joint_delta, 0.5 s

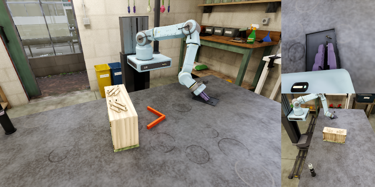R joints -30 73 -27 103 140 67 14, 677 150 22, 75 37 -55, 45 -89 0, 10. Torso joints 577. Base. Camera 1269 -565 521, -81 35 -48, 40 91 -2

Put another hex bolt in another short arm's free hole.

R504509503483498493504500 B500500500
